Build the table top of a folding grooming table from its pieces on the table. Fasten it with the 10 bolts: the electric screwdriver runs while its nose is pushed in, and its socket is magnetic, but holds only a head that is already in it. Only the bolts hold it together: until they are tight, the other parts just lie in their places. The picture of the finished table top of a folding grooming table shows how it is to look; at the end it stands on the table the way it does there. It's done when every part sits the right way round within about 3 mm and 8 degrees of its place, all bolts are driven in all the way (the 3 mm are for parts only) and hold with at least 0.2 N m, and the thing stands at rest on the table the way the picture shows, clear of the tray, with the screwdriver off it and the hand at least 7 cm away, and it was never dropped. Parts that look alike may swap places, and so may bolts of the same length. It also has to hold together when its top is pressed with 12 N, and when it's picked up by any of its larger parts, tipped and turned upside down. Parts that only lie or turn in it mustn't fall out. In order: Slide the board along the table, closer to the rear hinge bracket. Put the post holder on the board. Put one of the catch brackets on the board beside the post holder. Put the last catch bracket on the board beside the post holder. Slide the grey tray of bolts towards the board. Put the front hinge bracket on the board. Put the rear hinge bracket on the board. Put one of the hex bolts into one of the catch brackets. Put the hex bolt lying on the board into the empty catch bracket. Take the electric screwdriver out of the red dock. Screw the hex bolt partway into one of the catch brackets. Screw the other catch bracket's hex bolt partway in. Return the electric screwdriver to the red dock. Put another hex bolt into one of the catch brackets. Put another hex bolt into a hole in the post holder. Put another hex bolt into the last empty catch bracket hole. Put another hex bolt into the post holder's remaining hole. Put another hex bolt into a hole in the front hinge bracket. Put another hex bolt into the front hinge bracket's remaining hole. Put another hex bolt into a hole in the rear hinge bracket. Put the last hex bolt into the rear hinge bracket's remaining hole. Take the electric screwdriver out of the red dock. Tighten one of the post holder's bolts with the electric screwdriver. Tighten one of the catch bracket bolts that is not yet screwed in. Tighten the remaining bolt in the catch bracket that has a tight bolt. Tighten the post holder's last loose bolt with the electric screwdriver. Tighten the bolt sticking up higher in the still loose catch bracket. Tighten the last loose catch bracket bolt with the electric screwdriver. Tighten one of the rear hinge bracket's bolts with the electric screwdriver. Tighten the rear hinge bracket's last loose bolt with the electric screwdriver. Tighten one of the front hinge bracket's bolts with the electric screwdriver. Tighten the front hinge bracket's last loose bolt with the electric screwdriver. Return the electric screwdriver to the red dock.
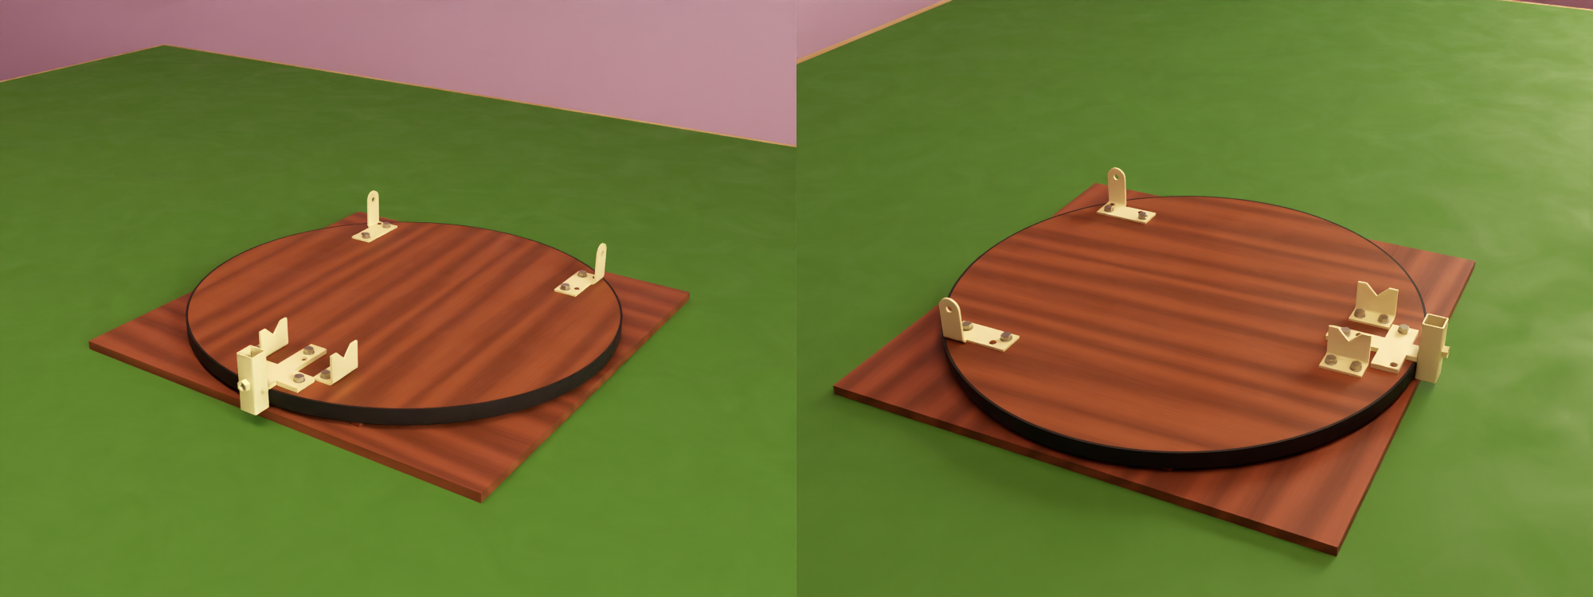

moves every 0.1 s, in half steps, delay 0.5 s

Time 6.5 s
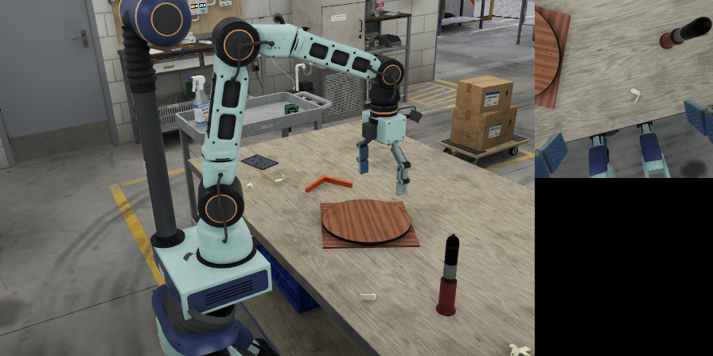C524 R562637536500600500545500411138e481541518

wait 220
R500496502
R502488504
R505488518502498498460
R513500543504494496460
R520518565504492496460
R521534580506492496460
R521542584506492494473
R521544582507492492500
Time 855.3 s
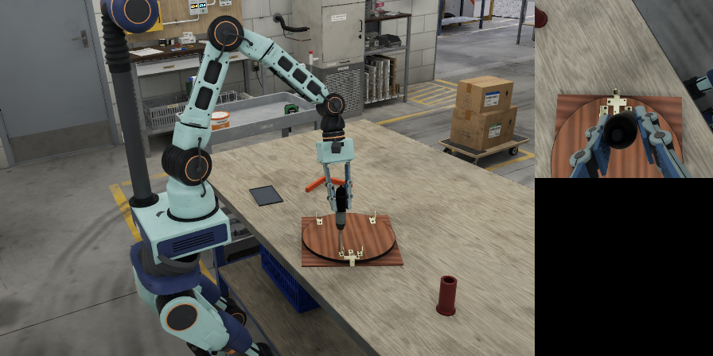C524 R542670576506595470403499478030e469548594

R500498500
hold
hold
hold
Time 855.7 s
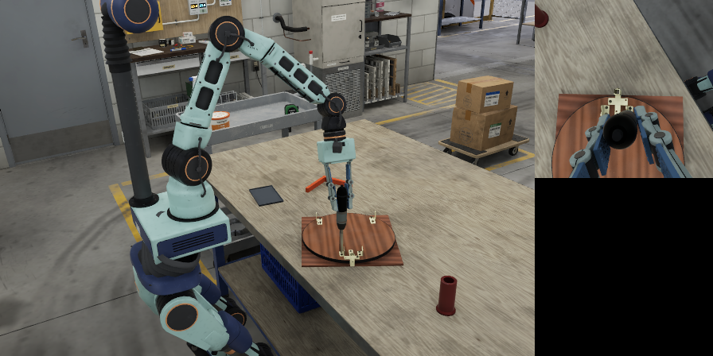C524 R543670576506595469403499478030e469549594

hold
hold
hold
hold
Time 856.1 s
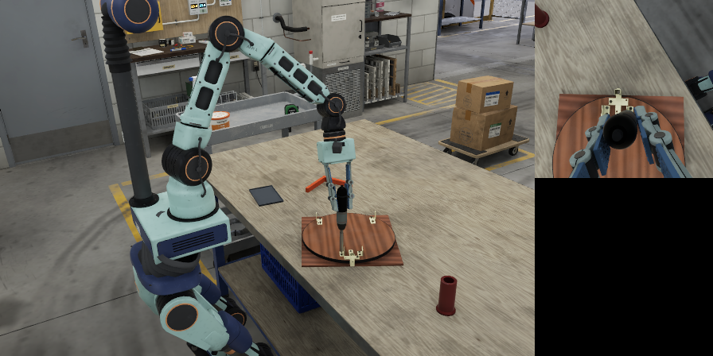C524 R543670576506595470403499478030e469548594

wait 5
R500500502
R500502502
R500504502
R500506500
R500510500
R500510500
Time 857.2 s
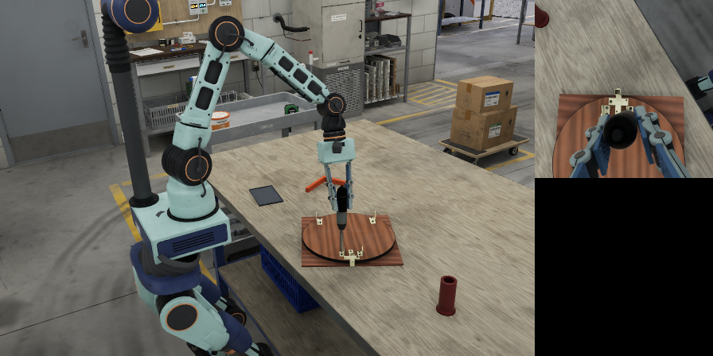C524 R543670576506595470403499478030e469548594

R500510500
R500512500
R500512500
R500512500
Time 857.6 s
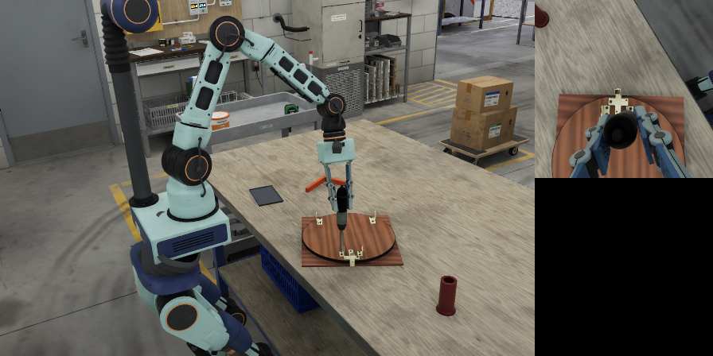C524 R543670576506595469403499478030e470549594

R500514500
hold
hold
hold
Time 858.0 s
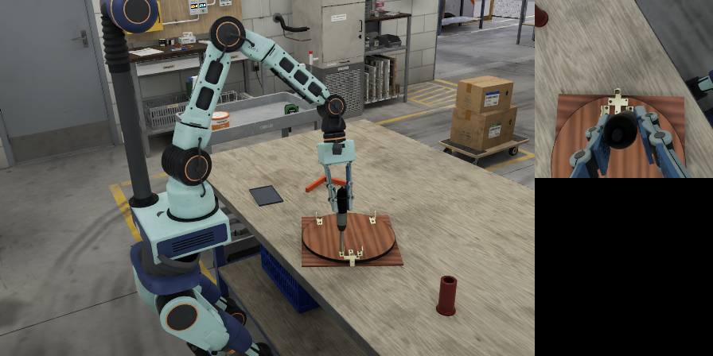C524 R543671576506595469403499478030e470549595

hold
hold
hold
hold
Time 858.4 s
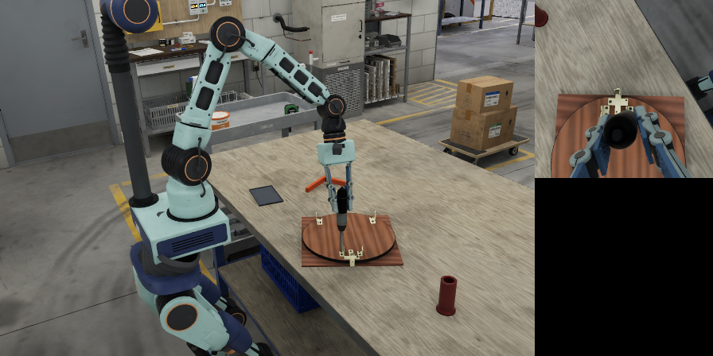C524 R543671576506595469403499478030e470549595

hold
hold
hold
hold
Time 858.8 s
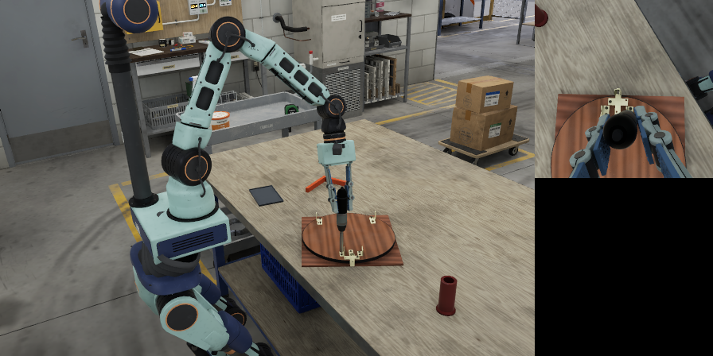C524 R543671576506595469403499478030e470549595

hold
hold
hold
hold
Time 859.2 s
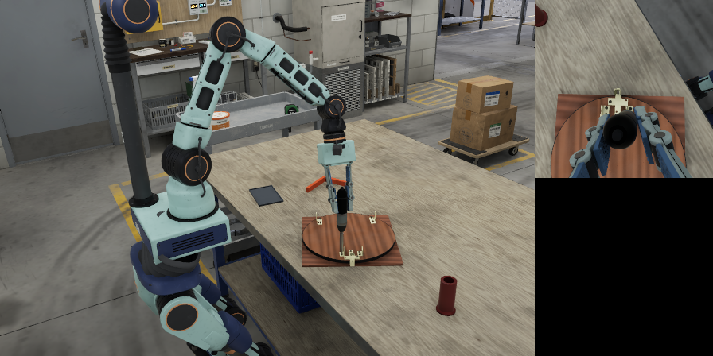C524 R543671576506595469403499478030e470549595

hold
hold
hold
hold
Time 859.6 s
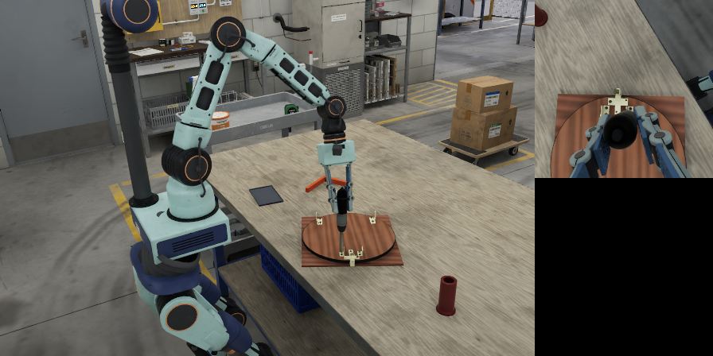C524 R543671576506595469403499478030e470549595

hold
hold
hold
hold
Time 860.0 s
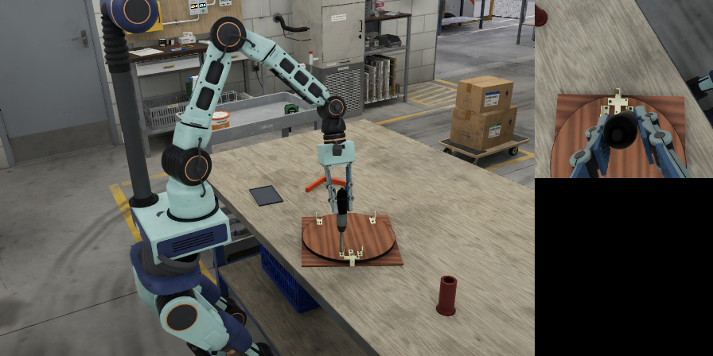C524 R543672576506595469403499478030e470549595

hold
hold
hold
hold
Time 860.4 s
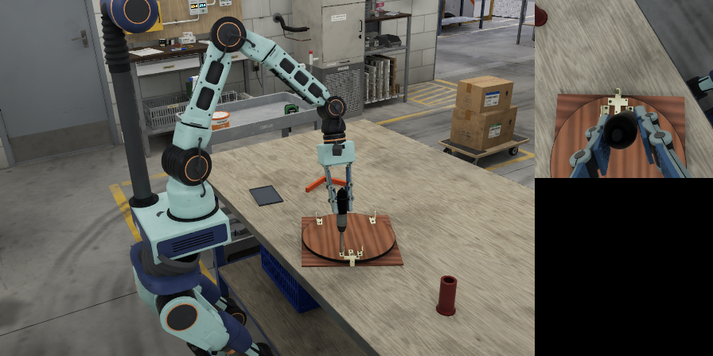C524 R543672576506595469403499478030e471549595

hold
hold
hold
hold
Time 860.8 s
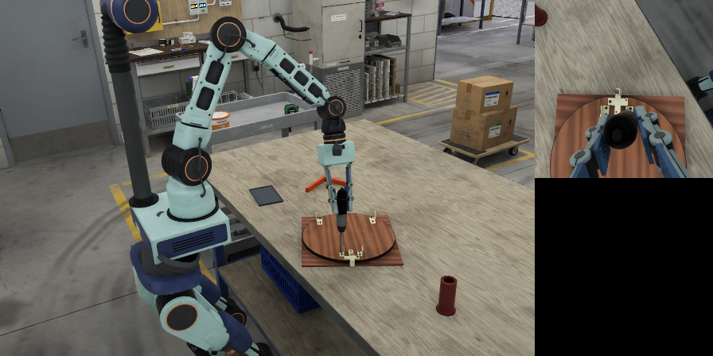C524 R543672576506595469403499477030e471549595

hold
hold
hold
hold
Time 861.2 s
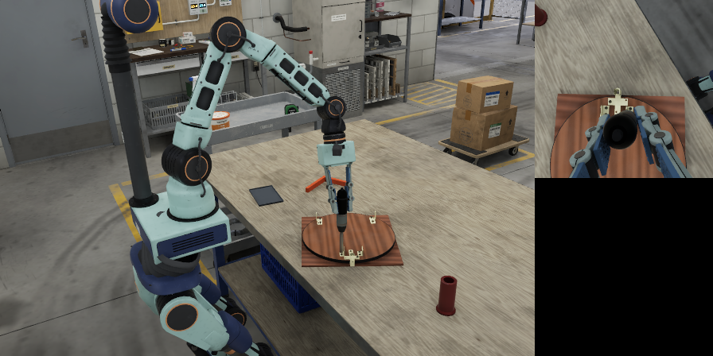C524 R543672576506595469403499478030e471549595

hold
R500506500
R500504500
R500500500
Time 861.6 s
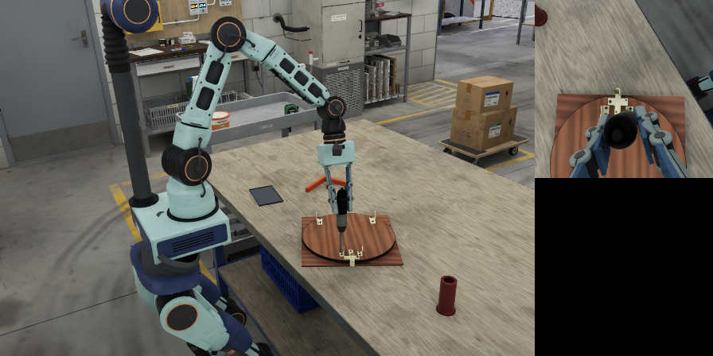C524 R543672576506595469403499478030e471549595

R500498500
R500496500
R500492502
R500490502
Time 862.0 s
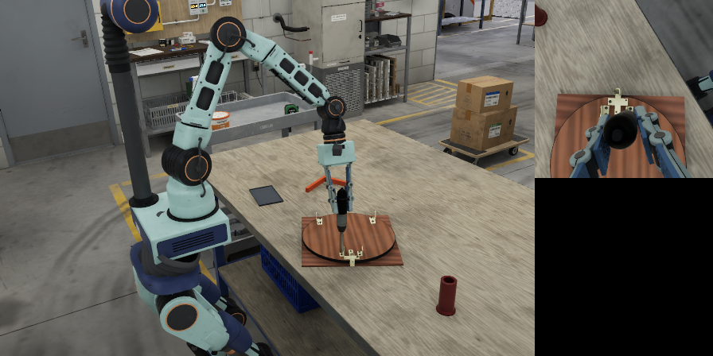C524 R543672576506595469403499478030e470549595

R500488500
R500490500
R500494500
R500496500
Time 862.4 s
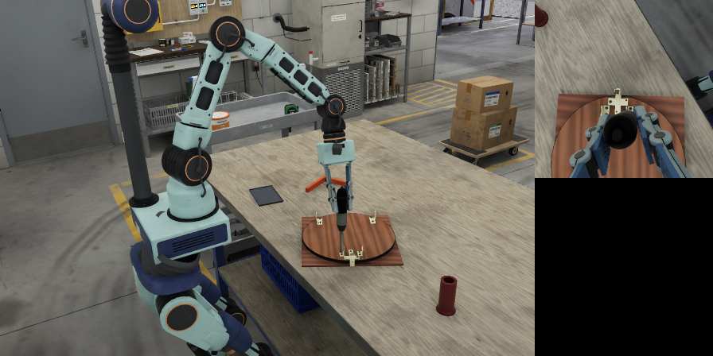C524 R543671576506595469403499478030e470549594

R500496500
hold
hold
hold
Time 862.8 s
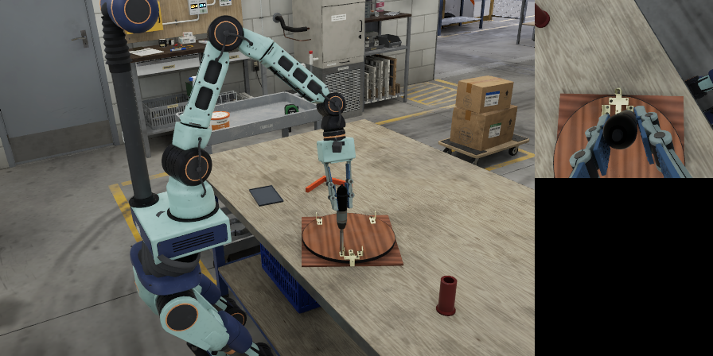C524 R543669576507595470403500478030e469548594

hold
hold
hold
hold
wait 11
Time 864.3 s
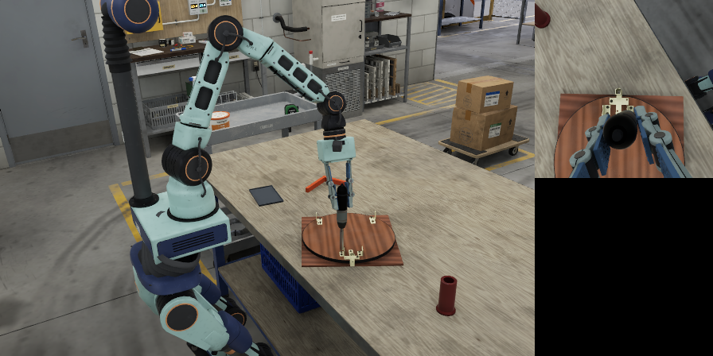C524 R543669576506595470403500478030e469548594

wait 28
R500494500
R498484500
R498480496
R495484488500500496500
R493492478498500494500
R490498473498500494500
R491500479500500496500
R497498490
R498498496
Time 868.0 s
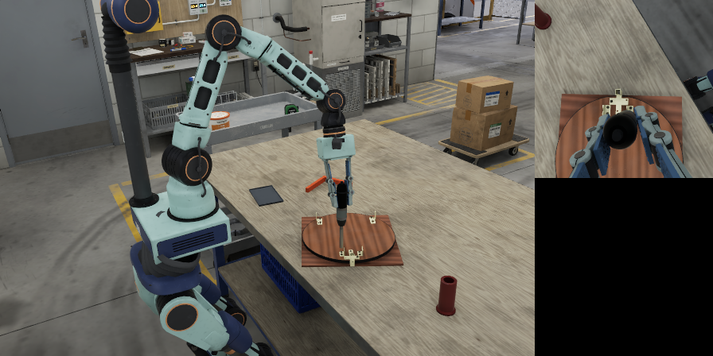C524 R543666576507595470403500478030e467547593

R500498500
hold
hold
hold
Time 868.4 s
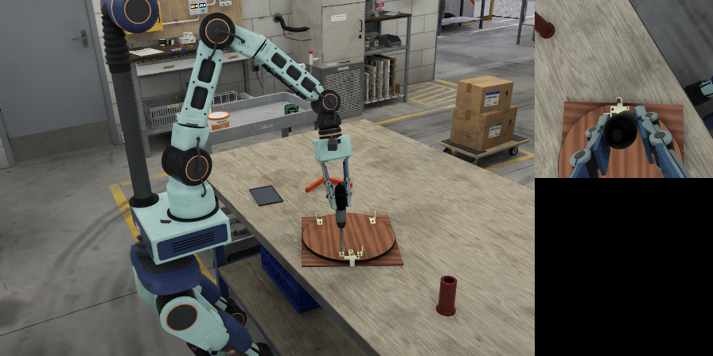C524 R541666571511595470403504477030e464545590

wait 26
R500498504
R499500508
R499506510
R499514508
R500518504
R500514502
R500508500
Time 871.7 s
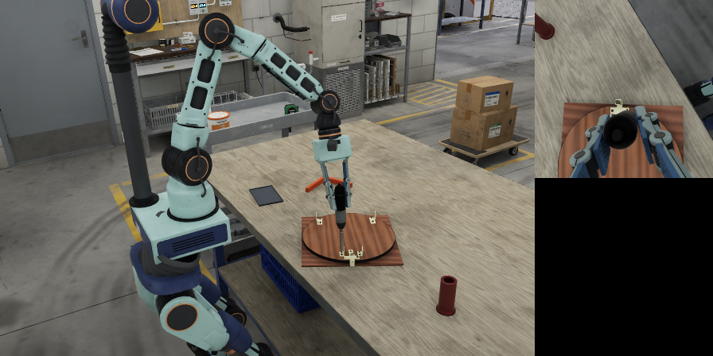C524 R541666571510595470403504478030e464545590

R500504500500500498500
R500504500
R500504500
R500506500
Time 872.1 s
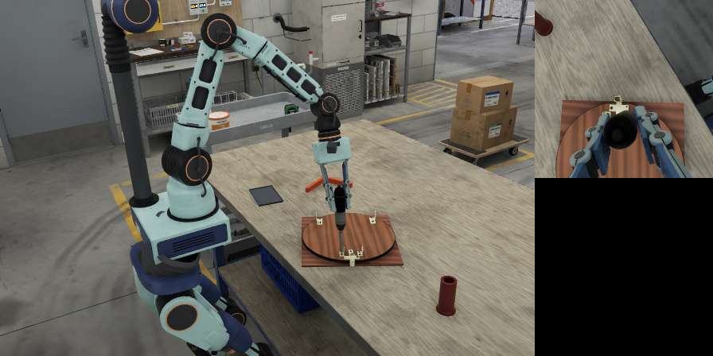C524 R541669573510595470403504478030e465546591

R500508500
R500510500
R500512500
R500512500500500500500
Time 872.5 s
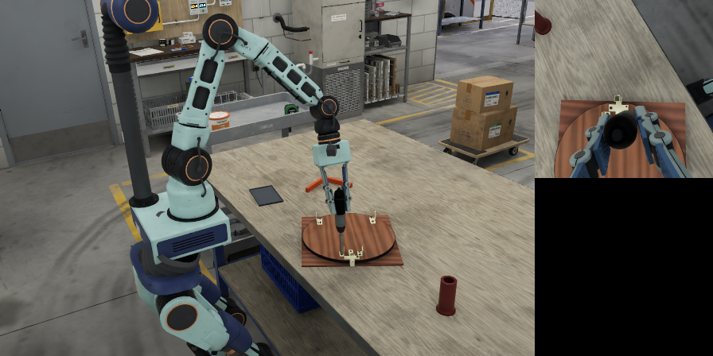C524 R541670573511595470403504478030e466547592

R502512502
R504512502
R504514498
hold
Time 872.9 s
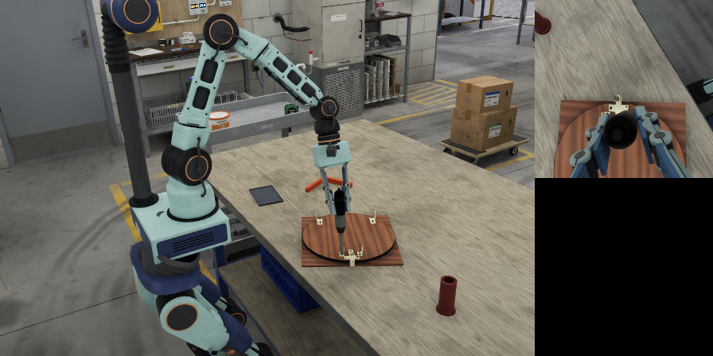C524 R541671572511595469403504478030e466547592

hold
hold
hold
hold
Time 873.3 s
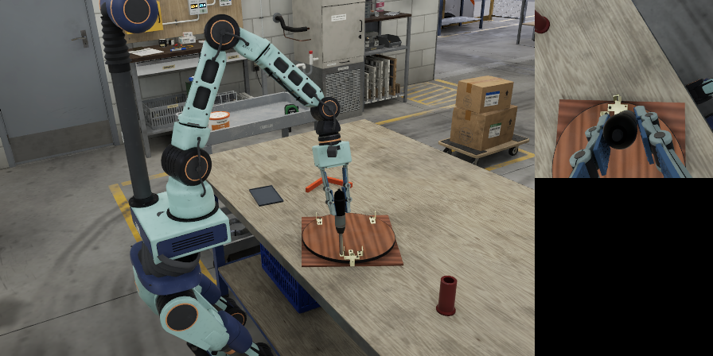C524 R541671573510595469403503478030e467547593

hold
hold
hold
hold
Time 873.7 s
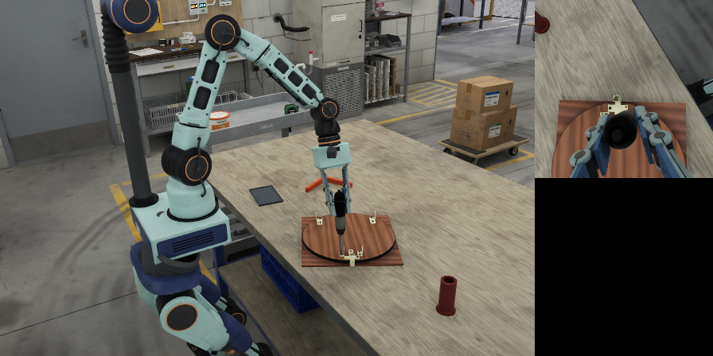C524 R541672573511595469403504478030e467547593

hold
hold
hold
hold
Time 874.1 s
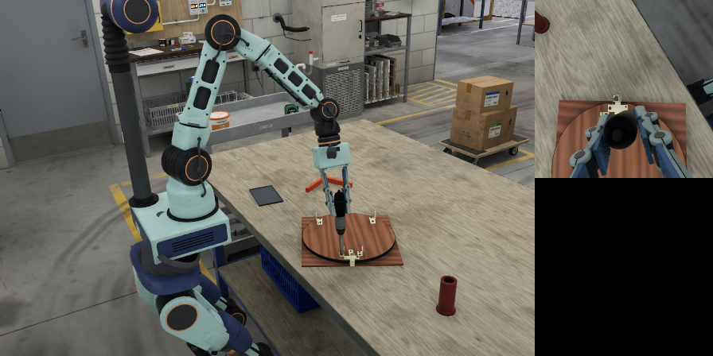C524 R541672573511595469403504478030e467547593

hold
hold
hold
hold
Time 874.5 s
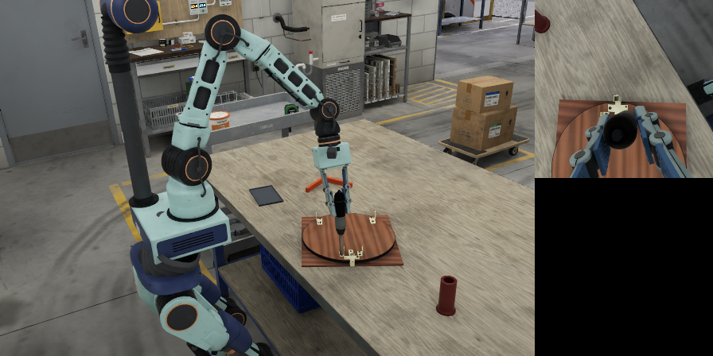C524 R541672573511595469403504477030e467547593

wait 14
R500504500
R500502500
R500498498
R500496498
R502496498
R502494500
R500492500
R500490500
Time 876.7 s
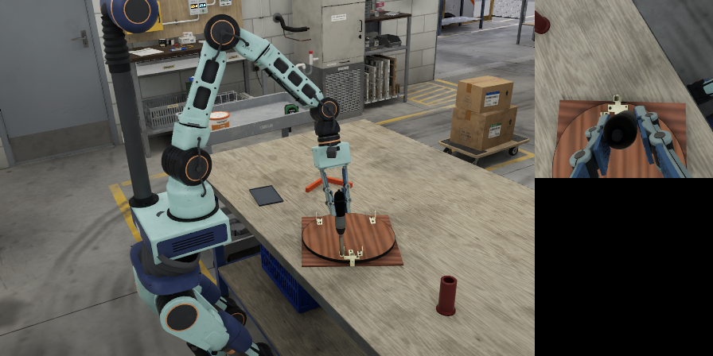C524 R541671573511595469403504478030e467547593

R500492500
hold
R500496500
hold
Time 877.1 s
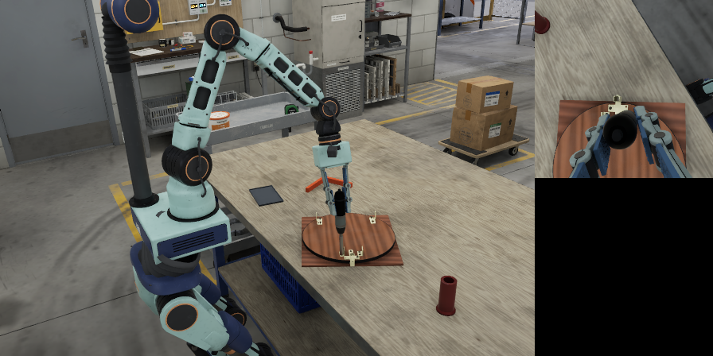C524 R541671572510595470403503478030e467547592

hold
hold
hold
hold
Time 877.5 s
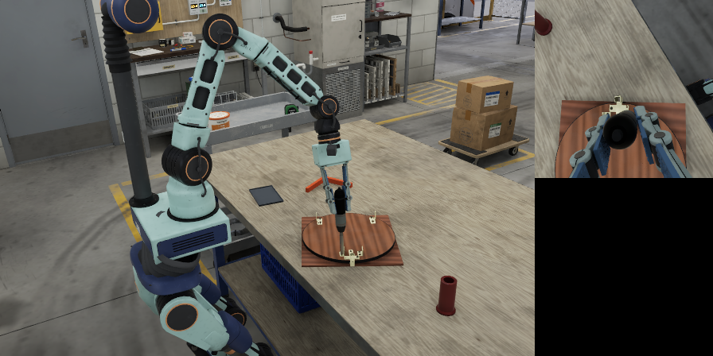C524 R541670572511595469403504478030e466546592

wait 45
R500494500
R500486500
R506480498
R516480497
R530488494
R541496493
R543500491
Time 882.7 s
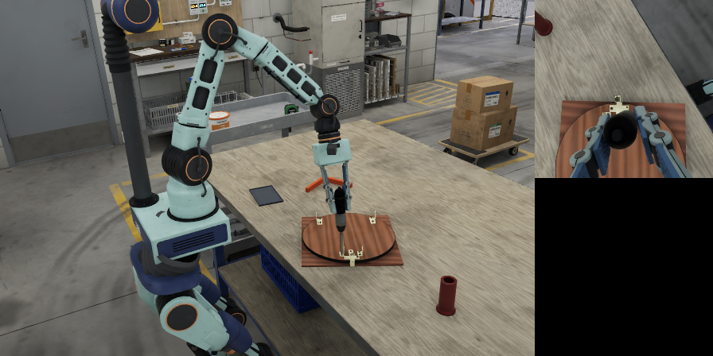C524 R541669572511595469403504478030e465546591

R543500493
R532498494
R520498495
R508498497
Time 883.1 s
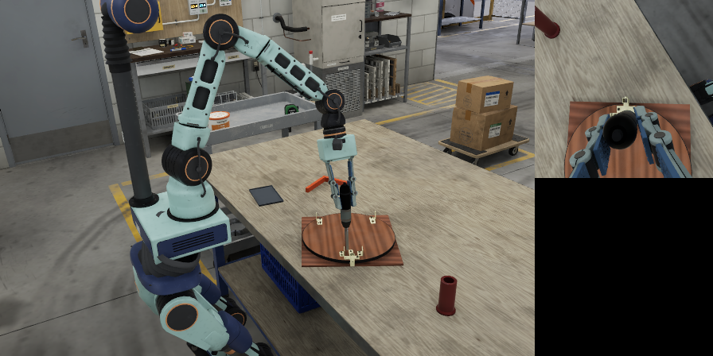C524 R546666571511595469403504478030e466547591

hold
hold
hold
hold
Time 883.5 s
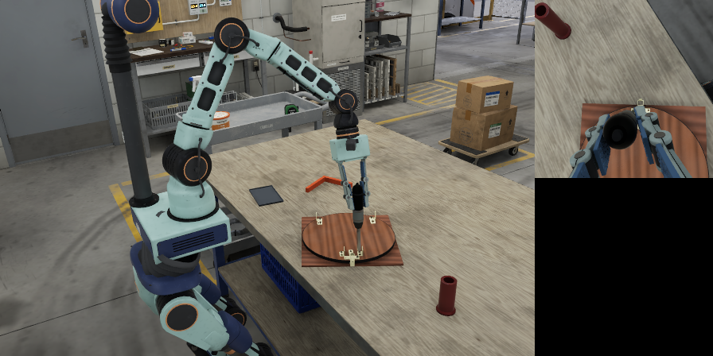C524 R554666570511595469403504478030e473550593

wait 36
R500498504
R497498510
R497504512
R499514508
R500518504
R500514502
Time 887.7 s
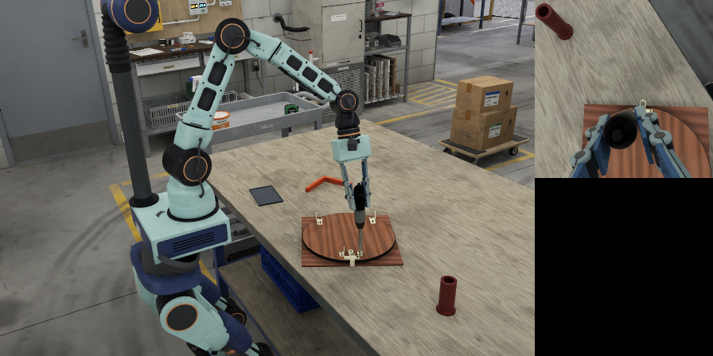C524 R554666570511595469403504478030e474550593

R498508500
R500506500
R500504500
R500504502
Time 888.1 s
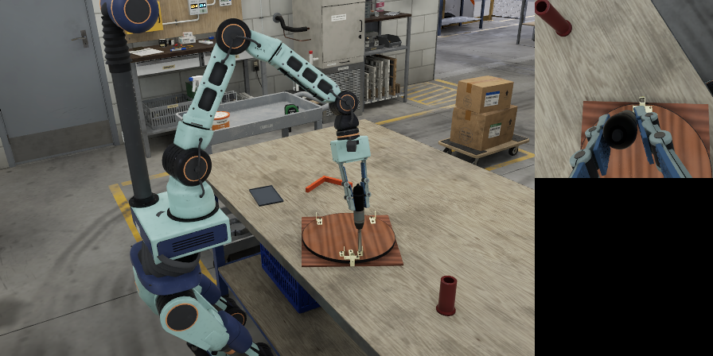C524 R554668572511595469403504478030e474551594

R498504500
R500504500
R500508500
hold
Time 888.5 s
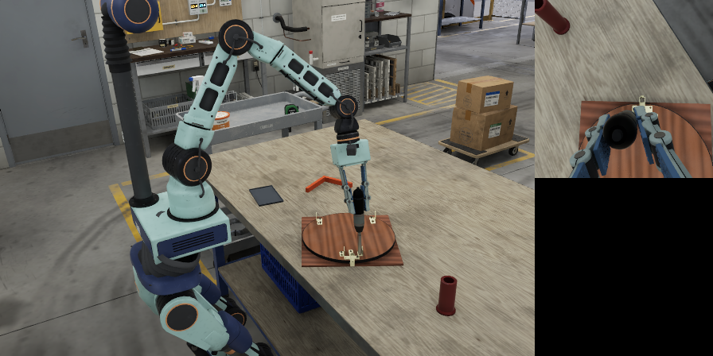C524 R554670572511595469403504478030e475551595

R500508500
R500508500
R500510500
hold
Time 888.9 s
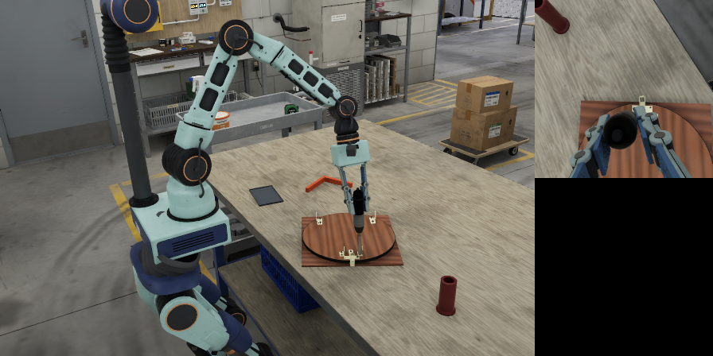C524 R554671572511595469403504478030e476552595

R498508500
hold
hold
hold
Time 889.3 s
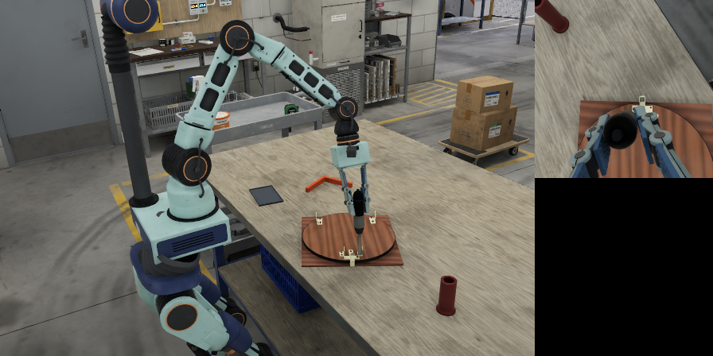C524 R554672572511595469403504477030e476552595

hold
hold
hold
hold
hold
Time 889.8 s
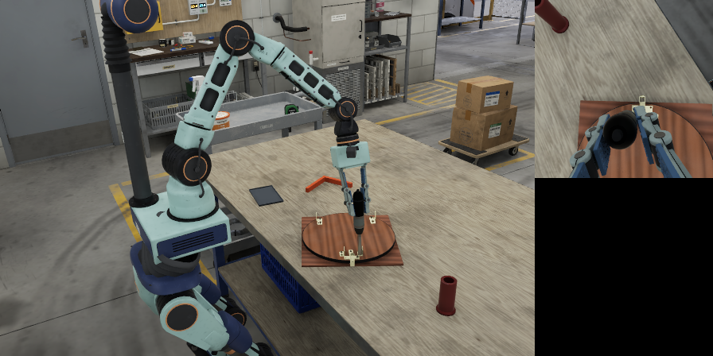C524 R554672572511594469403504478030e476552596

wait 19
R500506500
hold
R500502500
R500500500
R500498500
R500496500
R500494500
hold
R500492500
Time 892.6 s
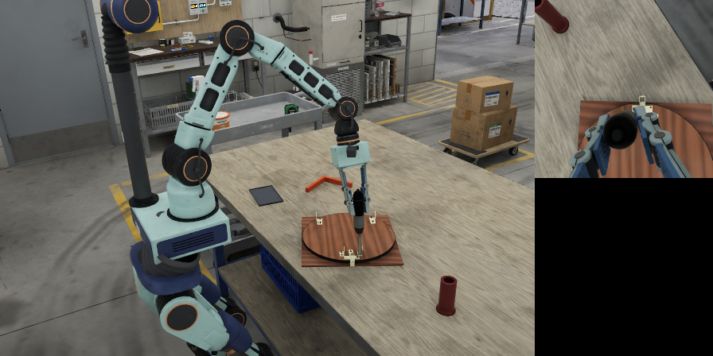C524 R554671572511594469403504478030e476552595

R500492500
R500494500
R498496500
hold
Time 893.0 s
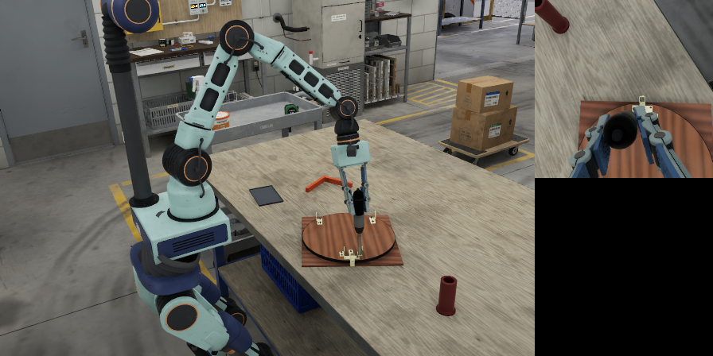C524 R554671572511595469403504478030e476552595

hold
R500498500
hold
hold
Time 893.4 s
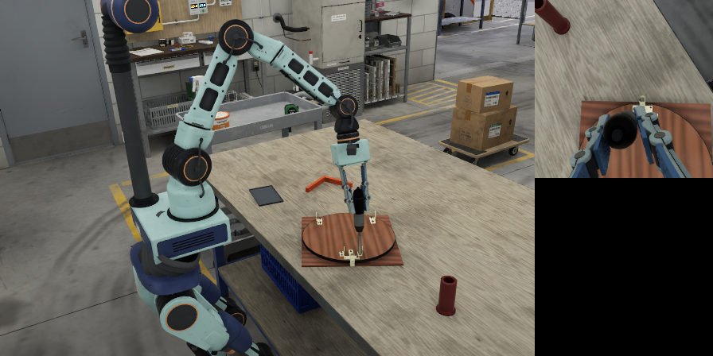C524 R554670572511595469403504478030e475551595

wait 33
R500494500
R500482500
R500470502
R500466502
R500470500
R500482500
hold
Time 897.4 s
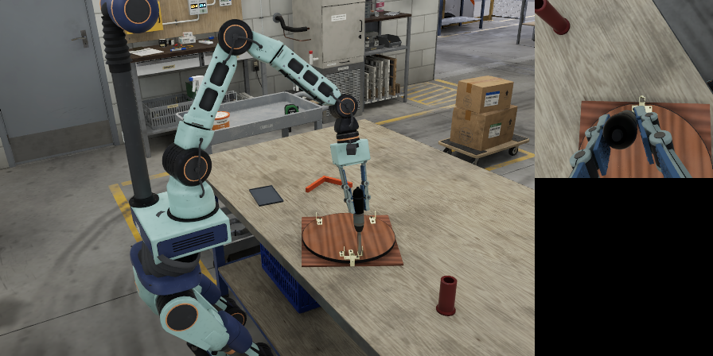C524 R554669572511595469403504478030e475551595

hold
hold
hold
hold
